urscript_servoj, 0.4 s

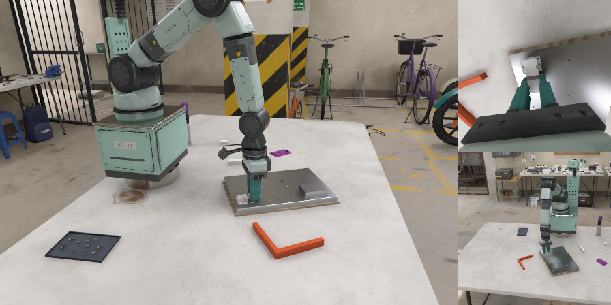R joints 14 52 2 118 -9 11 -30, 395 -114 802, -1 0 -100, -44 90 1, 23. Camera 550 -932 1271, -25 89 -37, 97 26 -2
servoj([0.2478, 0.9039, 0.0409, 2.0584, -0.1488, 0.1850, -0.5239])
rq_move(193)

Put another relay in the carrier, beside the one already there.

servoj([0.2453, 0.9161, 0.0386, 2.0534, -0.1489, 0.1778, -0.5227])
rq_move(203)
